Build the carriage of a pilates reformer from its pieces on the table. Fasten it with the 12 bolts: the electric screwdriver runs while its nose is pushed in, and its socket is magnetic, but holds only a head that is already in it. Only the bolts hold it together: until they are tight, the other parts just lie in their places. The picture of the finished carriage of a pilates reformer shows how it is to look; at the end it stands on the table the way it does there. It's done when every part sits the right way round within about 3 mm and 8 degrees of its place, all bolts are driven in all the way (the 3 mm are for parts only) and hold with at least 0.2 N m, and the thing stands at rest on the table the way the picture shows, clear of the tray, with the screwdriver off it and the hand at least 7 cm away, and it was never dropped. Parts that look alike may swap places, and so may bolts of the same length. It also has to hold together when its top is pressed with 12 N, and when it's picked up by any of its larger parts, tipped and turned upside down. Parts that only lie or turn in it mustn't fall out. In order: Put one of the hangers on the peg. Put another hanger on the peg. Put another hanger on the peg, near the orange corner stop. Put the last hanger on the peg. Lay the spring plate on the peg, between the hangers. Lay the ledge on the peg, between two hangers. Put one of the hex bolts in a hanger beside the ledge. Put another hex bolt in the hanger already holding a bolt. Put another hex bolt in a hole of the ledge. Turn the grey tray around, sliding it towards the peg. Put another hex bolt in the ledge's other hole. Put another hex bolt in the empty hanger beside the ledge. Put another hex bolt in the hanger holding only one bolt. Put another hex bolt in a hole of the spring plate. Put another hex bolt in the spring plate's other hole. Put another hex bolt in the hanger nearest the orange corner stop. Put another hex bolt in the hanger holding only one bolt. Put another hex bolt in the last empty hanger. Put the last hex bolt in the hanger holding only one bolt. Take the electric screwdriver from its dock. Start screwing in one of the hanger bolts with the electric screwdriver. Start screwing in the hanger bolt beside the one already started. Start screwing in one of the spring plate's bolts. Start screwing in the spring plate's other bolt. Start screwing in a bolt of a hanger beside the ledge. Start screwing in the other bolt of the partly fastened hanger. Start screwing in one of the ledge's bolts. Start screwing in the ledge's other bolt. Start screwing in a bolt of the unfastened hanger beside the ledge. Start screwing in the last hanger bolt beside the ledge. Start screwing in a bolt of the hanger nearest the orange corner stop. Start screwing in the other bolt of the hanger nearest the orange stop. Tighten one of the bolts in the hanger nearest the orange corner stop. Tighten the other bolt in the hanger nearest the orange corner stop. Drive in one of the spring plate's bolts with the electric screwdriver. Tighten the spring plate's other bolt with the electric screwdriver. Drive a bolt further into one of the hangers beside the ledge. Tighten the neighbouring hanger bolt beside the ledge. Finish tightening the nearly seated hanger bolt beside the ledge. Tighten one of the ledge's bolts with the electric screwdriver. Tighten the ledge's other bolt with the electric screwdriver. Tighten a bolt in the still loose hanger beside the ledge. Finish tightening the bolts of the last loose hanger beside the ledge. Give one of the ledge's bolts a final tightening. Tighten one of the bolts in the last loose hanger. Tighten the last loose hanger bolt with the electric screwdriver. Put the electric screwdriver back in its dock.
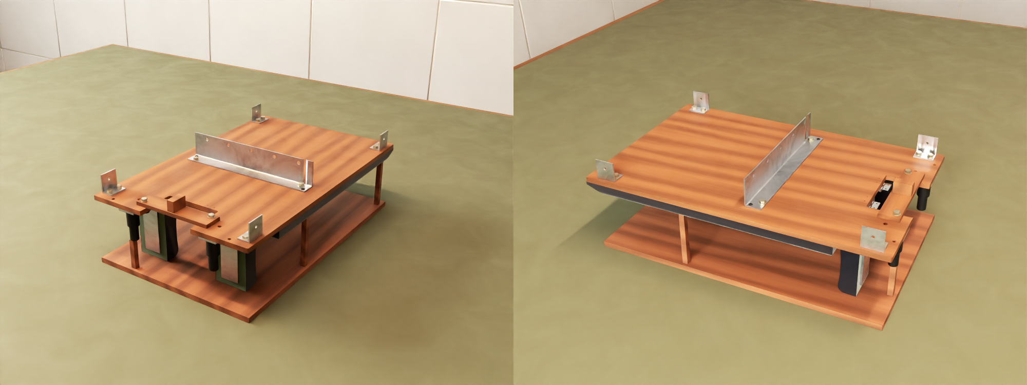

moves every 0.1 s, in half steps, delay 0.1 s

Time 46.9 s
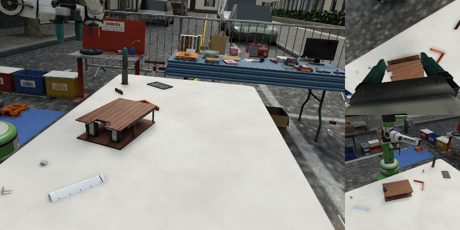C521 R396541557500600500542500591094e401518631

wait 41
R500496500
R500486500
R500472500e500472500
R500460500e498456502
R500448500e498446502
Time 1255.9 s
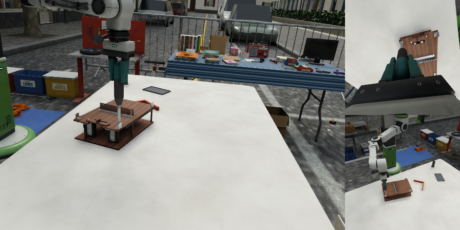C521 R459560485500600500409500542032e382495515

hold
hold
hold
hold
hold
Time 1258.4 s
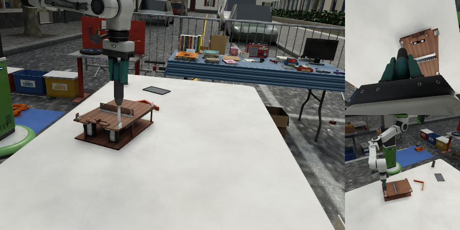C521 R459560485500600500410500544032e382495515

R500494502500550500500
R500496502500566500500
R498500502500540500500
R498502500500498500500
R500500500500452500500
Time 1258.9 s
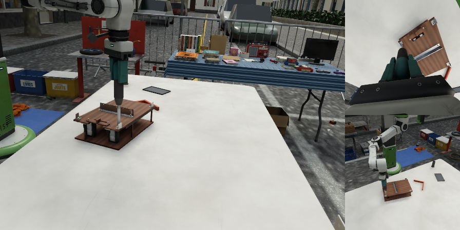C521 R458560485500600500428500570032e382495515

R500500500500434500500
R500500500500458500500
hold
hold
hold
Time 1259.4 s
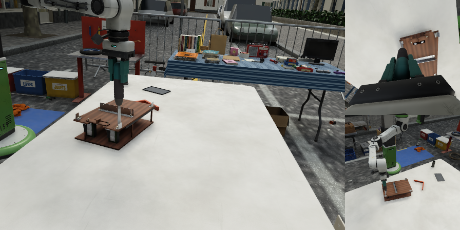C521 R459561485500600500409501542032e381495515

hold
hold
hold
R500500500502478502500
R500500500502442502500
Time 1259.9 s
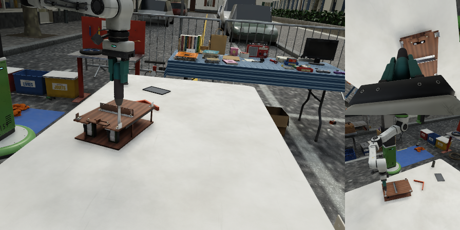C521 R459561485500600500409501541032e381495515

R500500502500416500500
R500500502500408500500
R500500502502450502500
R497500504502524502500
R495500503502574500500
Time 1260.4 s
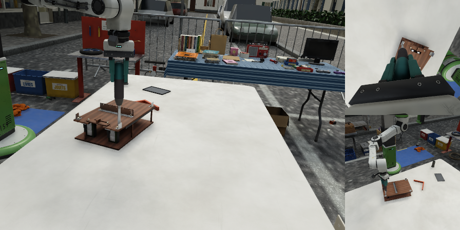C521 R459561485500600500401500487032e382494515

R496500501502590500500
R496498499502572502500
R498496500500536502500
R500494498500530500500
R502494498500558500500
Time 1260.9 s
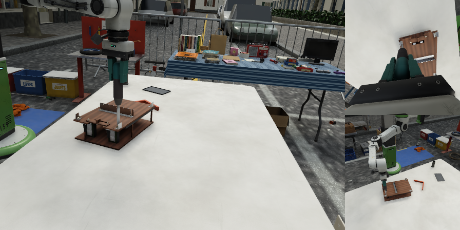C521 R458560485500600500409500542032e381494515

R502496500500562500500
R502500502500534500500
R500502500500488500500
R498500500500442500500e498506500
R498500502500436500500
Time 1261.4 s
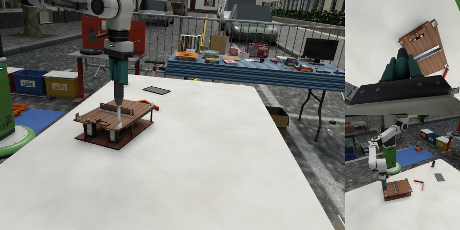C521 R458560485500600500421500562032e382494515

R498496502500466500500
R498496500500512500500
R500496500500558500500
R500496500500564500500
R502500500500534500500
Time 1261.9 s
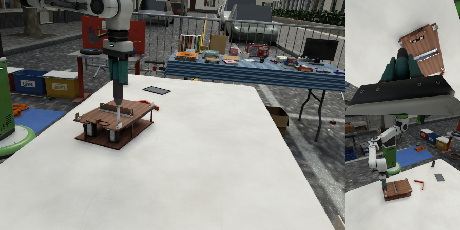C521 R458560485500600500424500565032e381495515

R500500500500488500500
R502500500500442500500
R502500500500436500500
R500500500500466500500
hold
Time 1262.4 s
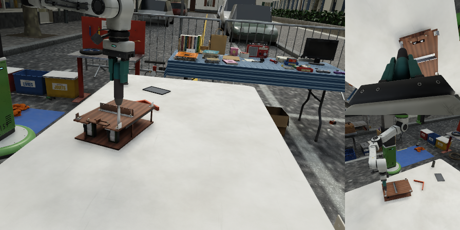C521 R459560485499600500411499546032e382495515

hold
R500500502500500500500
hold
R500500500
R500500500500496500500
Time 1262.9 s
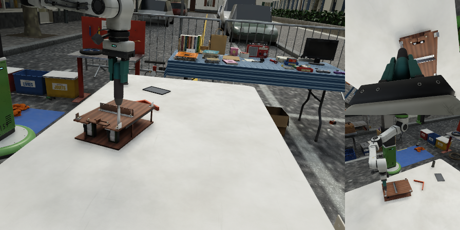C521 R458560485500600500409500542032e382495515

R500500500500464500500
R502500500500428500500
R500500500500412500500
R500500500500418500500
R498500500502478500500
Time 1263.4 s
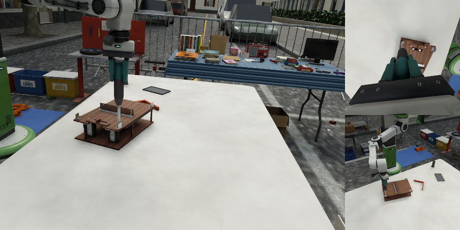C521 R459560485500600500400500492032e382494515

R498500498502548500500
R500500498500584500500
R500500500500588500500
R500498500500558500500
R500494502500526502500
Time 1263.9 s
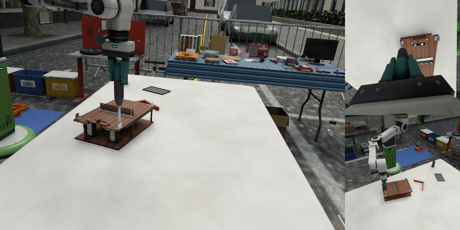C521 R459561485500600500408500538032e382494515

R500494502500540502500
R500494502500566500500
R498498502500552498500
R498502502500518500500
R498500500500470500500
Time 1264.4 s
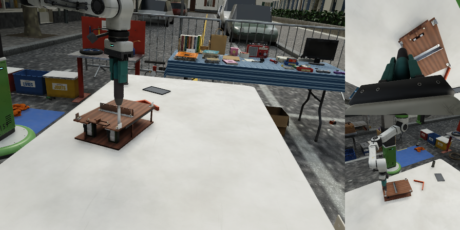C521 R458560485500600500429500570032e382495515

R498500500502434500500
R498496500502446500500
R500494500500482502500
R500494500500530502500e502506502
R500496500500566500500
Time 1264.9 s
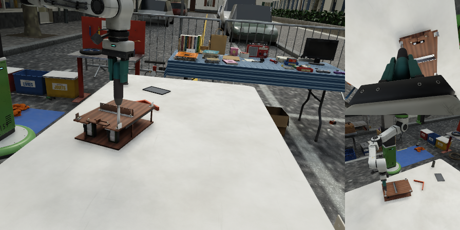C521 R458560485499600500411499546032e382494514

R502500502500554498500
R500502502500518500500
R500502500500470500500
R500500500500434500500
R500500500500446500500
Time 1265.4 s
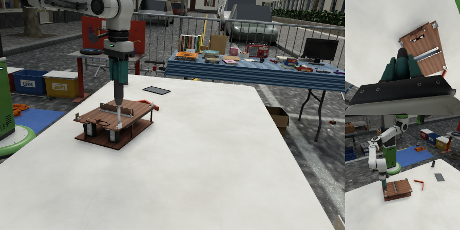C521 R458560485500600500418500557032e382495515

R500500500500478500500
hold
hold
hold
hold
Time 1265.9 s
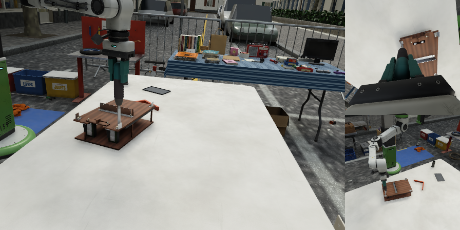C521 R459560485500600500409500543032e382495515

hold
hold
R500500502500494500500
R498500502500464500500
R498500502502430502500
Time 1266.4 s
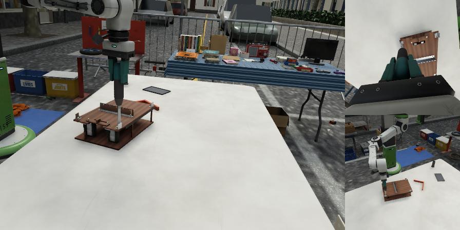C521 R459561485500600499407501538032e382495515

R500500500502412502500
R502500500502416502500
R502500502502476500500
R499498504500548500500
R499498504500586500500
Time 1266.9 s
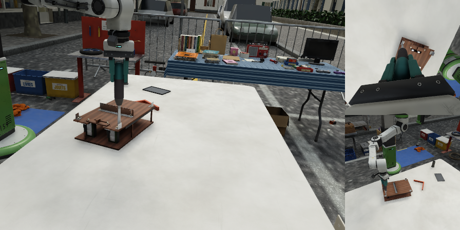C521 R459561485500600500400500492032e382494515

R497498504502588500500
R497496504502558500500
R498494502502526500500
R498494500500538500500
R498496498500566500500
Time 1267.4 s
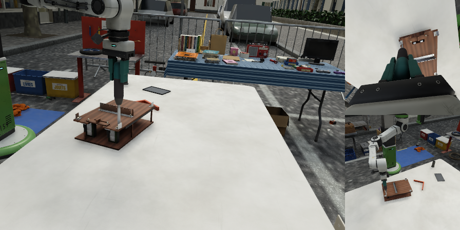C521 R458560486500600501411500546032e381494514

R500498498500554500500
R502502500500518500500
R502500500500468500500
R500500500500432500500
R500498500500446500500
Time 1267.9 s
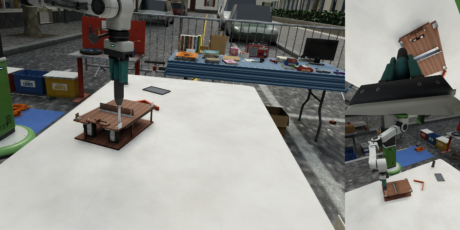C521 R459560485500600500418500557032e382494515

R500494502500484500500
R498494502500532500500
R498496500500566500500e500510502
R498500500500554500500
R500502500500518500500
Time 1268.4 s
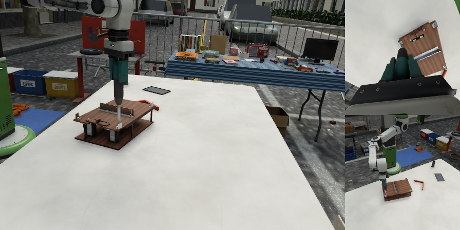C521 R458560486500600500423500564032e381495515

R500500500500468500500
R500500500500432500500
R500500500500446500500
hold
R500500500500496500500
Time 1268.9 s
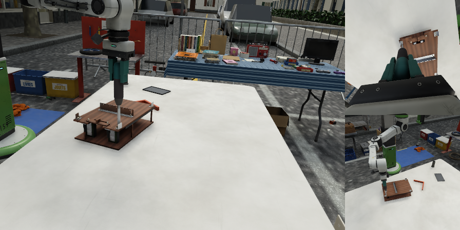C521 R458560485500600500410500543032e381495515

hold
R500500500
hold
hold
hold
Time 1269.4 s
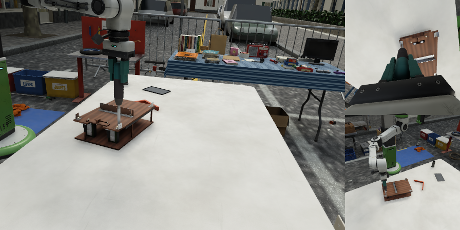C521 R459560485500600500409500542032e382495515

hold
hold
hold
hold
hold
